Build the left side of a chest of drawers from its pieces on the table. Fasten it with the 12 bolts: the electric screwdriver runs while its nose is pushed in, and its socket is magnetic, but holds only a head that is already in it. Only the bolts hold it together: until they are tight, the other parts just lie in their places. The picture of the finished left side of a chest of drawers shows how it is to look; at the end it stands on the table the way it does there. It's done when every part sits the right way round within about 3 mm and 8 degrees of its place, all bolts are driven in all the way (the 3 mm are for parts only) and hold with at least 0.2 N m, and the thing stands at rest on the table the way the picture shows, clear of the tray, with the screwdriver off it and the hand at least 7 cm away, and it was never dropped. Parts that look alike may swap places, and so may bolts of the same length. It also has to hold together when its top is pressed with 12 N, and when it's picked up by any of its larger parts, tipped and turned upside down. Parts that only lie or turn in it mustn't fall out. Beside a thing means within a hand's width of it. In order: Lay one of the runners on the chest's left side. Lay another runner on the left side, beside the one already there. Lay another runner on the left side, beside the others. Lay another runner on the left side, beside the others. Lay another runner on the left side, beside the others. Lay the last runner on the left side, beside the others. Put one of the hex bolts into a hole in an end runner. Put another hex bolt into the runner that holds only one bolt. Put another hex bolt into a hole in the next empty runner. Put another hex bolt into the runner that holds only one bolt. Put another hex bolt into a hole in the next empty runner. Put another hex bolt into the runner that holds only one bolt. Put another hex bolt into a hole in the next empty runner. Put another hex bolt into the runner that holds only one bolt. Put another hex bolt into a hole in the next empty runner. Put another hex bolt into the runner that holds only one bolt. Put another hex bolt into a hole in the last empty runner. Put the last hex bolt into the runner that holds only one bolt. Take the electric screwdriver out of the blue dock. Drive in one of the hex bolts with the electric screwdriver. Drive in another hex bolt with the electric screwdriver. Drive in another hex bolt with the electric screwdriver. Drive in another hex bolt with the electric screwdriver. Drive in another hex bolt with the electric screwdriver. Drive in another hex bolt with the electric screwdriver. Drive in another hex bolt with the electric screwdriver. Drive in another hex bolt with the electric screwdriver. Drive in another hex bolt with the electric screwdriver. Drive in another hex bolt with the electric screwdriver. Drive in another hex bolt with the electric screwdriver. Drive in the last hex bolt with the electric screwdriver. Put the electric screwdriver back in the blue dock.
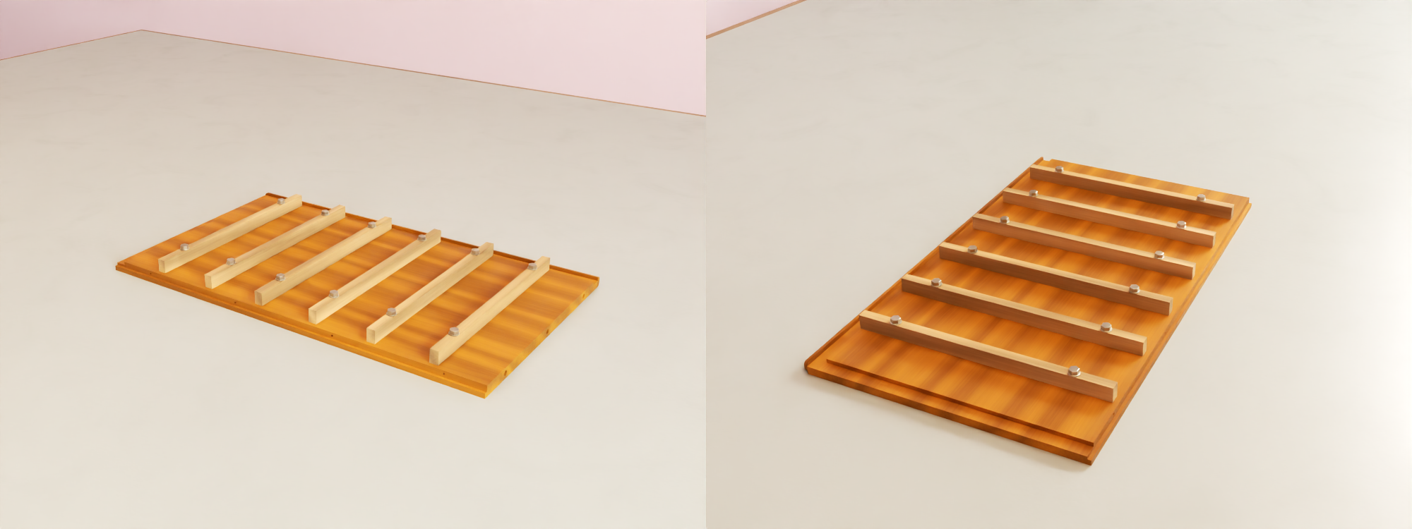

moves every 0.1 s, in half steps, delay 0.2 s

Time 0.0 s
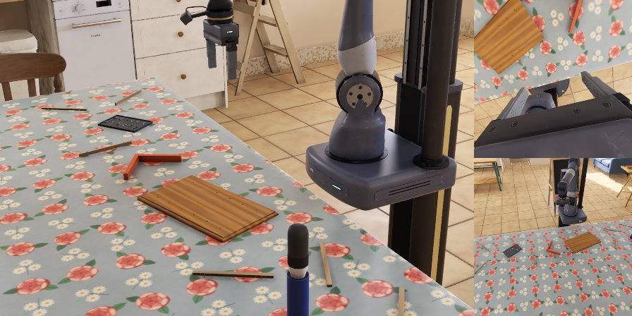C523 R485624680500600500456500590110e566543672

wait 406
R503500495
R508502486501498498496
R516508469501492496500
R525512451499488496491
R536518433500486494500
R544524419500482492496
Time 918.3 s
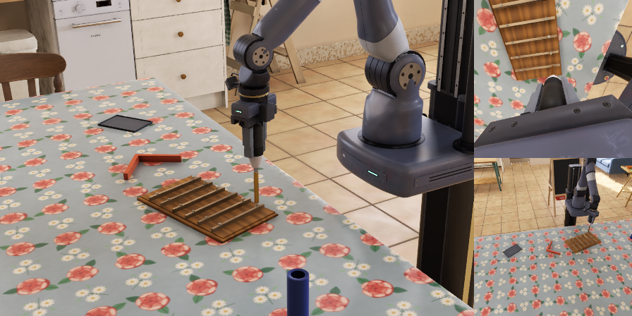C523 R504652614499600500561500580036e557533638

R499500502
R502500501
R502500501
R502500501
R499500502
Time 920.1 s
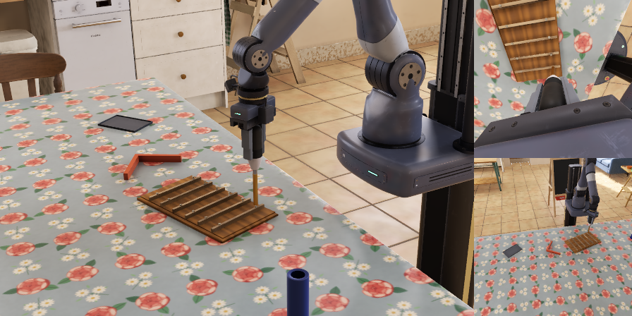C523 R503654614499600500561500580036e556534638

R502506501
R500508500
R499506502
R501506502
R501508502
hold
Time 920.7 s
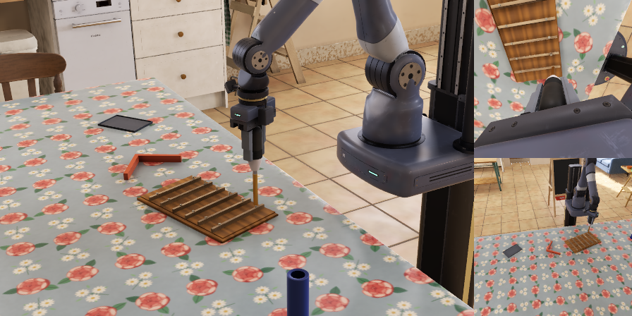C523 R503654614499600500561500580036e556534638

hold
R500508500
hold
hold
R501508502
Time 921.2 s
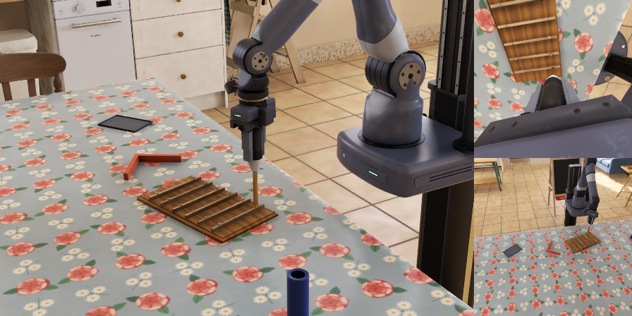C523 R503655614499600500561500580036e555534638

hold
hold
hold
hold
hold
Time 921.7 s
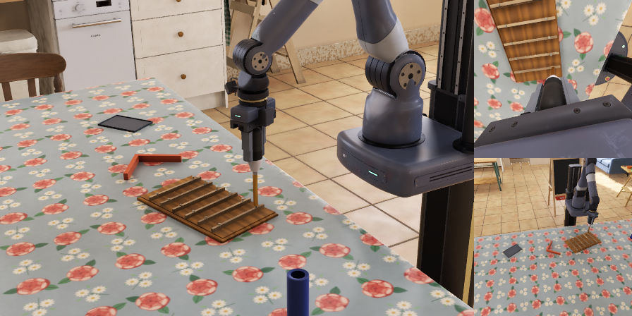C523 R503655614499600500561501580036e555534638

hold
hold
hold
R502510501
R502514501
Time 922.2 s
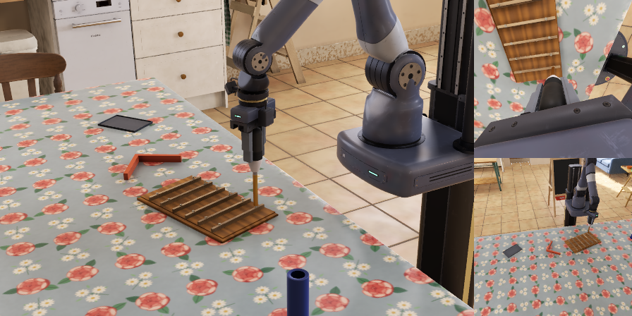C523 R503655614499600500561501580036e555534638

R502518501
R499522502
hold
R501524502
hold
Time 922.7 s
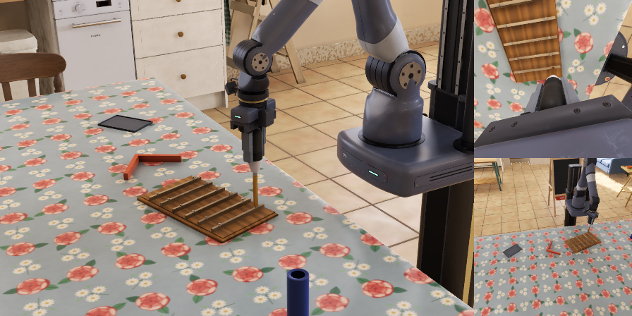C523 R503655614499600500560500580036e555534637

R502524501
hold
hold
hold
R501524502
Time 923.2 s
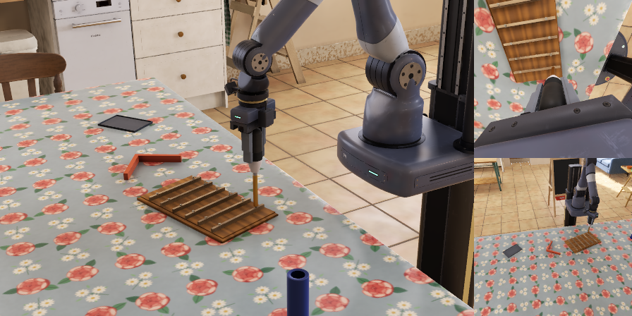C523 R503656614499600500561500580036e554534637

hold
hold
R502524501
R502526501
hold
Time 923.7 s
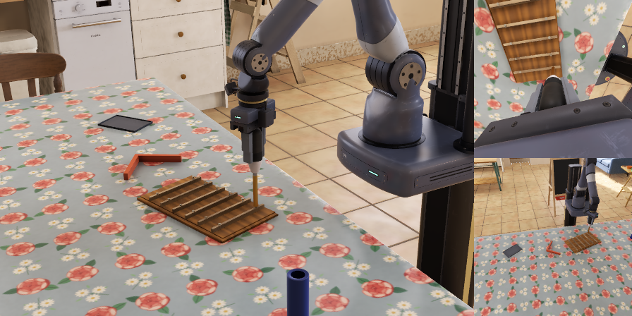C523 R503656614499600500561500580036e554534637

R501524502
hold
hold
R502524501
hold
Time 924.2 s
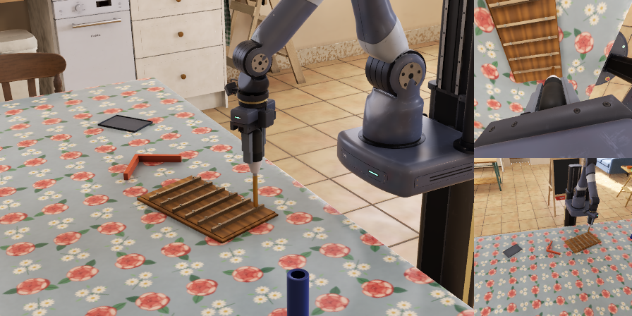C523 R503656614499600500561500580036e554534637

R501526502
hold
hold
R502524501
hold
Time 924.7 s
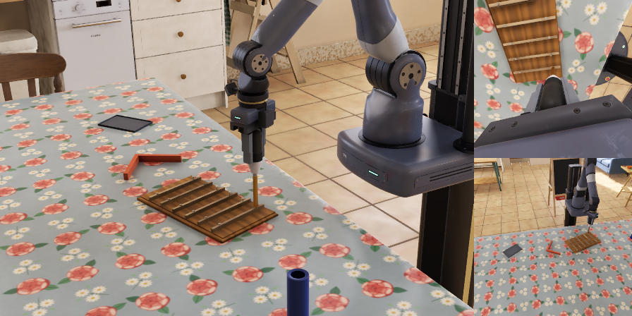C523 R503656614499600500561500580036e554534637

hold
R501526502
hold
hold
hold
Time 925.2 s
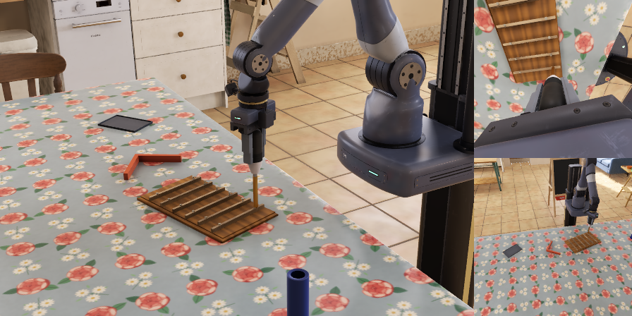C523 R503656614499600500560500580036e554534637

hold
hold
hold
hold
R502526501
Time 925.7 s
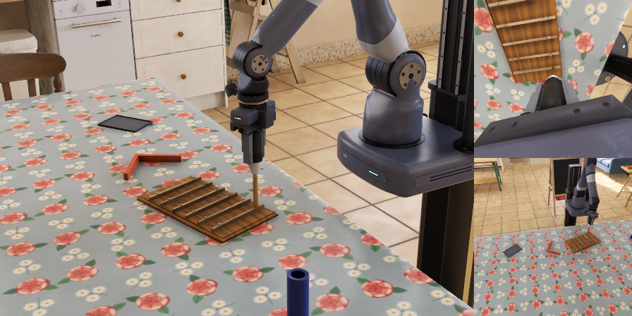C523 R503656614499600500561500580036e554535637

hold
R501526502500502500500
hold
hold
hold
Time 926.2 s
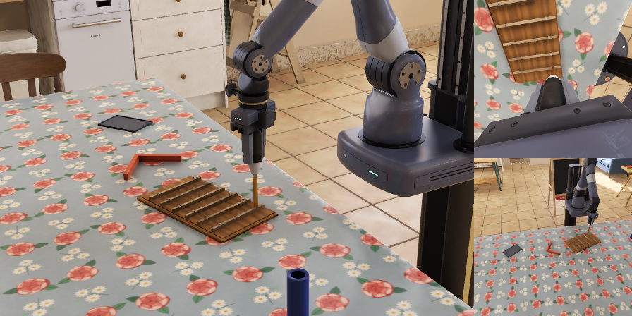C523 R503656614499600500561500580036e554535637

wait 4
R501524502
R501518502
R501510502
R502508501
hold
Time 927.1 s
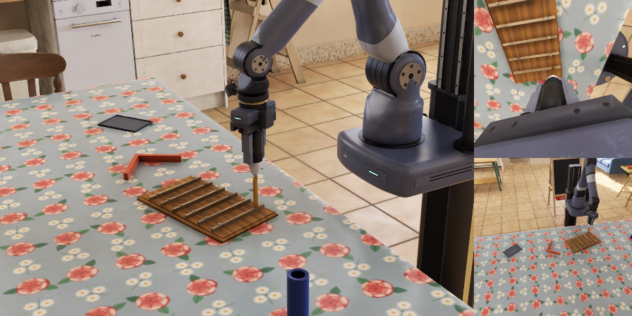C523 R503656614499600500561501579036e554535637

hold
R499506502
hold
hold
hold
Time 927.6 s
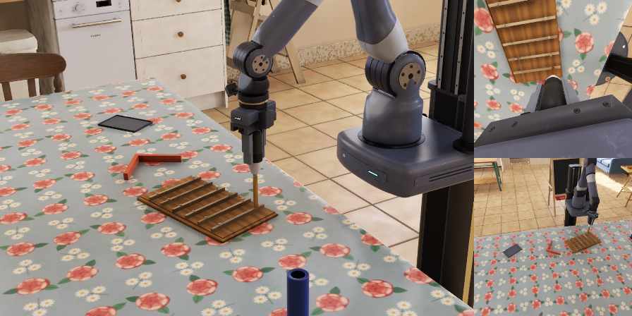C523 R503656614499600500561500579036e554534637

hold
hold
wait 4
R498506499502500499500
R497506495505500495500
R494506490510500492500
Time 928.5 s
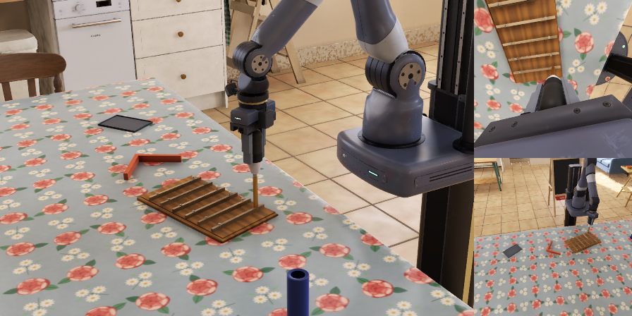C523 R503656614499600500561500579036e554534637

R491508487513500491500
R490508485515500490500
R488508484515500490500
R489510487513500489500
R489510487513500491500
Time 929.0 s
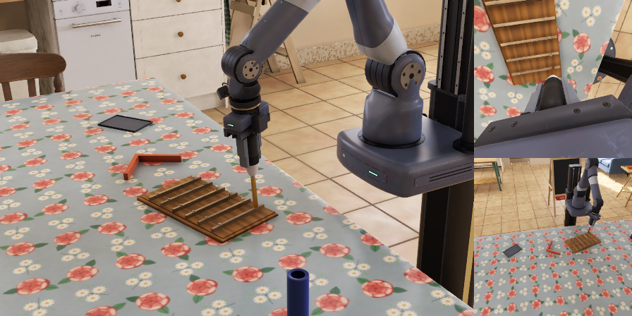C523 R501656611507599511560487579036e549538632

R490512485513500491500
R488512484513500489500
R488512484513500489500
R489514487513500491500
R491514487512500493500
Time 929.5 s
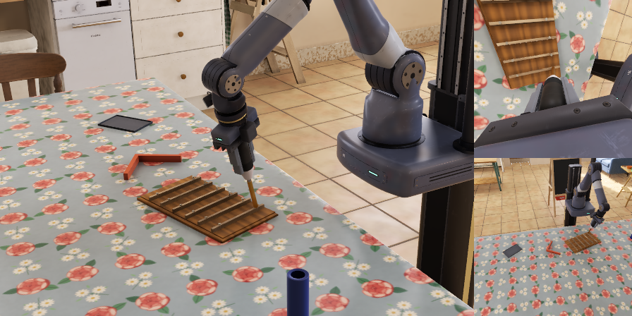C523 R497657607518595525558469576036e541545624

R490514489510500492500
R494510492505500495500
R497506495502500499500
R499494498
R498486501495500505500
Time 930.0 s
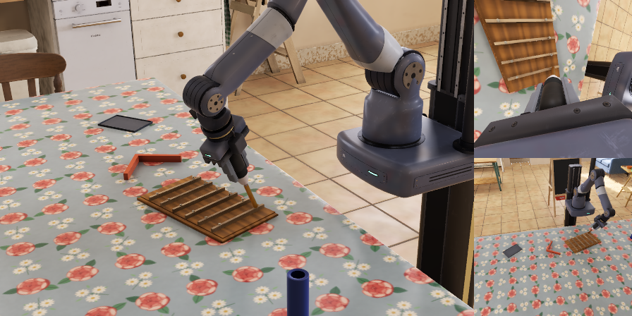C523 R495659603527589537554454570036e534554617

R498478514490502508500
R501472527485502510500
R500474537479504515500
R502478546476504519500
R503480550476504521500
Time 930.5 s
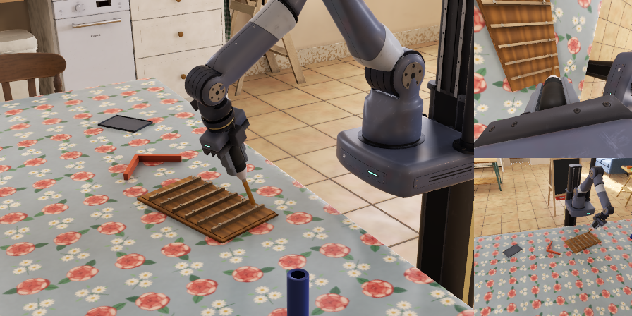C523 R494655605523592531557461573036e537549622

R504482549476506521500
R504484549476506519500
R505488545479504517500
R504494530486502513500
R504498518492502506500
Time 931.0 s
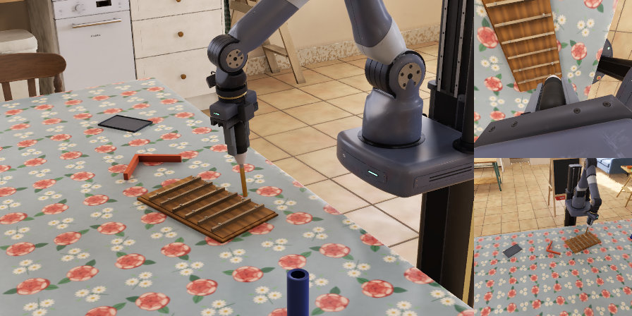C523 R495651618506599508565490575036e550536637

hold
hold
hold
hold
hold
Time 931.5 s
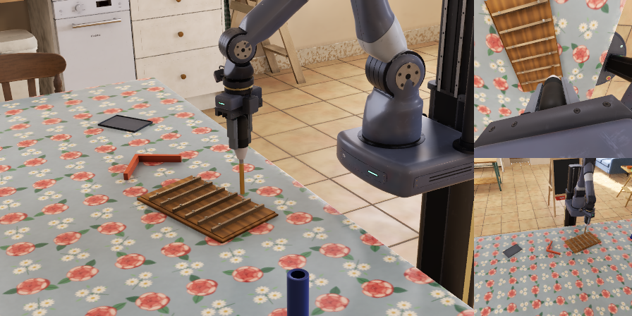C523 R495651622500600501566500575036e554534641

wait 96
R500502500
R502506499
R503506497
R503504497
R500502500
R499502502
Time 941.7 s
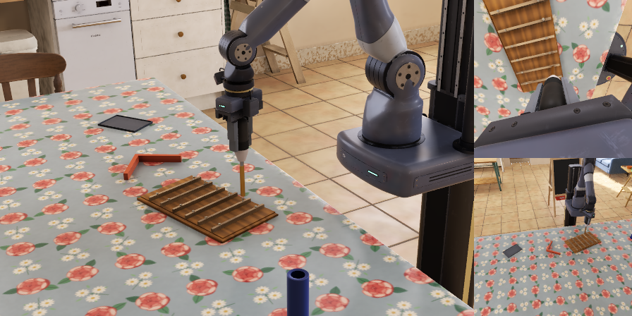C523 R496652622500600501566500575036e553534641

hold
R502500501
R502500501
hold
R502500501
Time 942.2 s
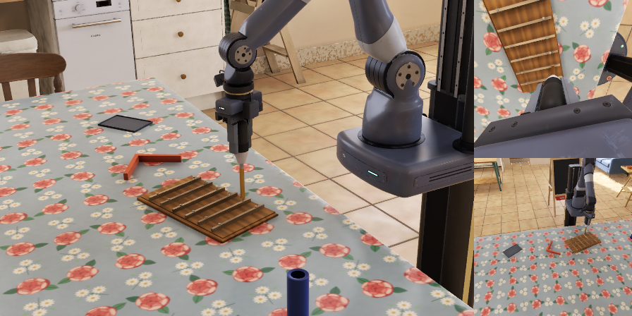C523 R496653621500600501566500575036e552535641

R501500502
R499500502
R499500504
R499500504
R499500504
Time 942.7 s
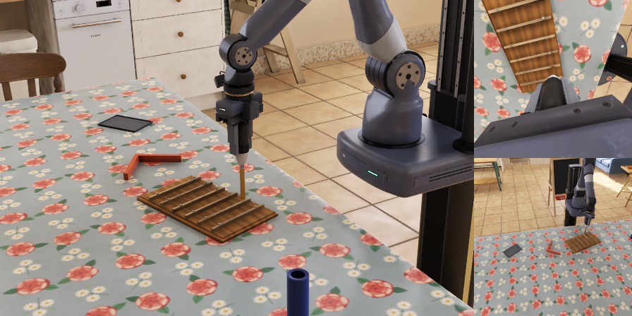C523 R496654621500600501566500575036e552535640

hold
hold
hold
hold
hold
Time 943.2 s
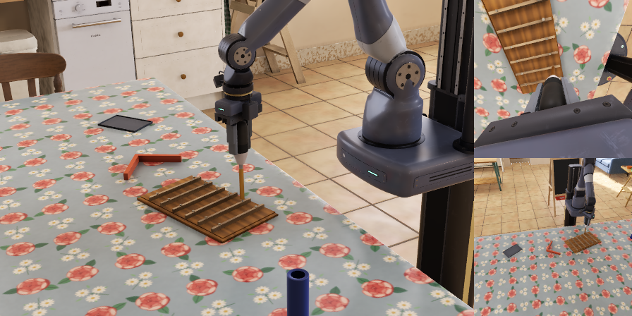C523 R495654622500600501566500575036e552535641

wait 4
R499504502
R499506502
R500506500
R502506501
R502508501
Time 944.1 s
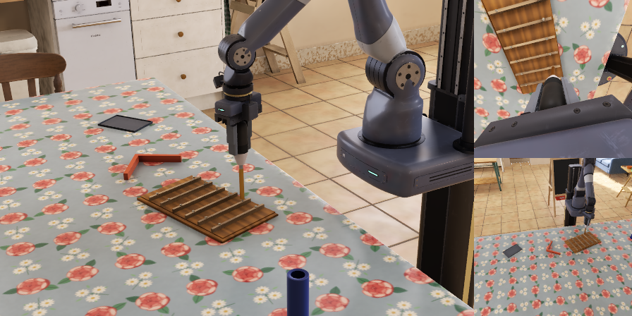C523 R495654622500600501566500575036e551535641

hold
R499506502
R499508502
hold
hold
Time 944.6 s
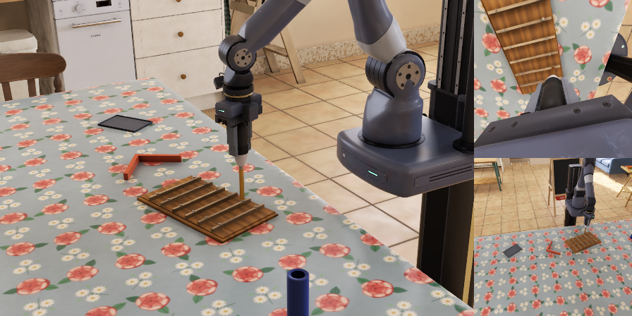C523 R495655622500600501566500575036e551535640

R502508501
hold
hold
R499508502
hold
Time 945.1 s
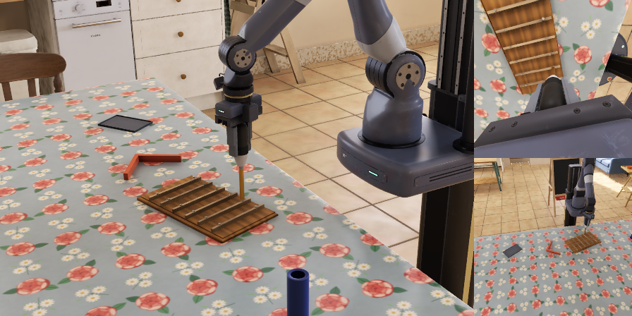C523 R495655622499600501566500575036e551535640

hold
hold
hold
hold
R502508501
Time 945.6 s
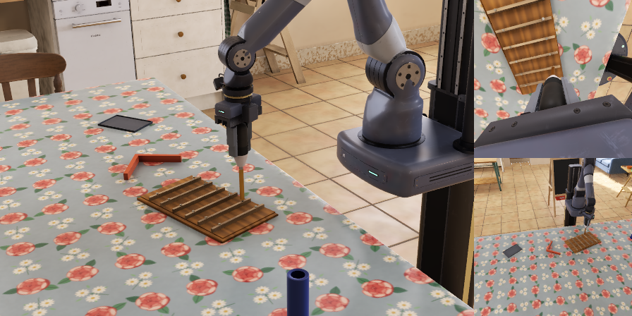C523 R495655622500600501566500575036e550536640

R502512501
R500516500
R499520502
R501522502
R501524502499500502500
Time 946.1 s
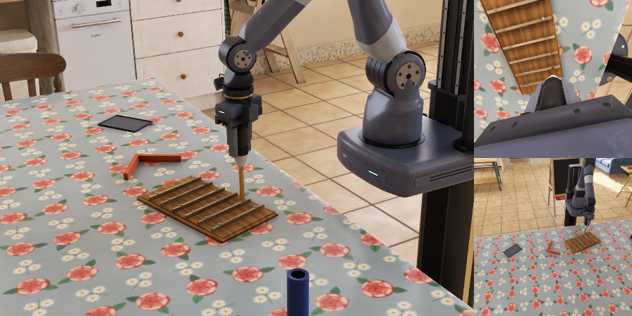C523 R495655622500600501566499575036e550536640

hold
R500524500
hold
R500526500
hold
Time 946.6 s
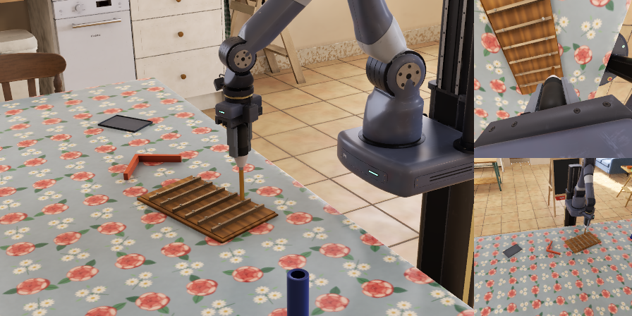C523 R495656622500600501566500575036e550536640

hold
R499524502
hold
hold
R502524501
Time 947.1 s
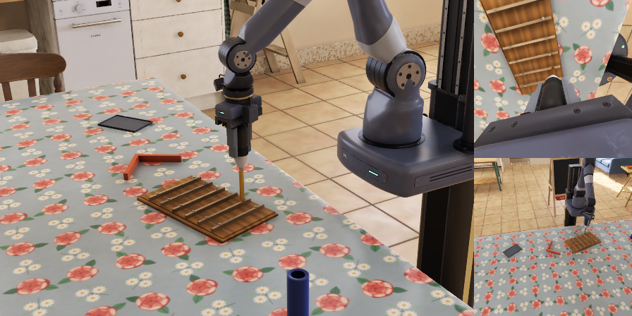C523 R495656622500600501566500575036e550536640

R502526501
hold
hold
R499524502
hold
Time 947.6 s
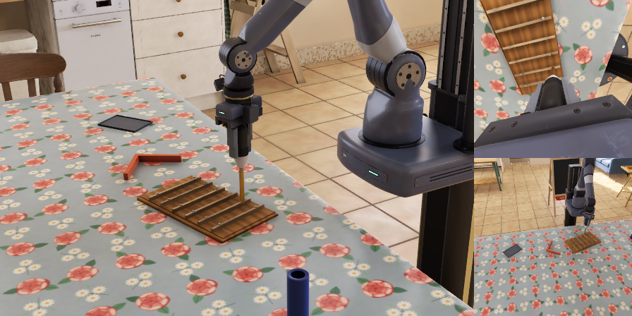C523 R495656622499600501566500575036e550536640

R500526500
hold
hold
hold
hold
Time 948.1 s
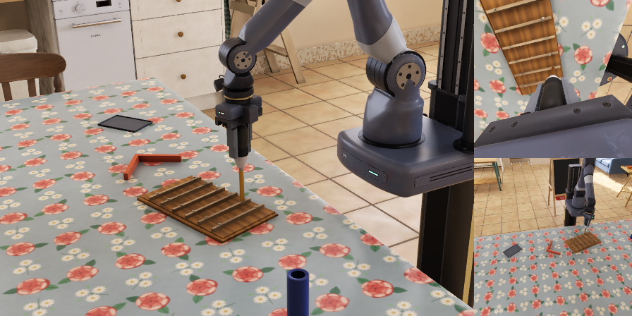C523 R495656622500600501566500575036e550536640

hold
hold
hold
R499526502
hold
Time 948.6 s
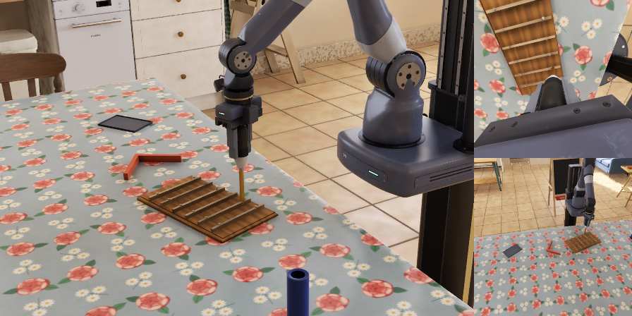C523 R495656622500600501566500575036e550536640

hold
hold
hold
hold
hold
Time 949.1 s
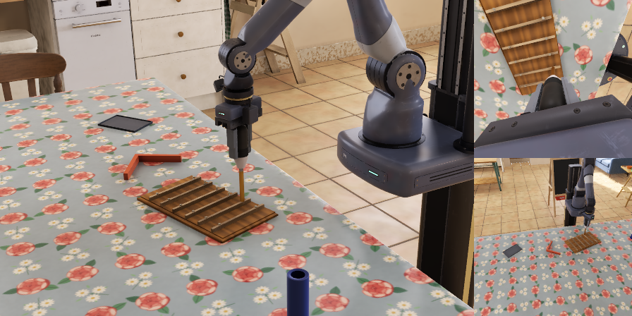C523 R495656622500600501566500575036e550536640

hold
R500526500
hold
hold
hold
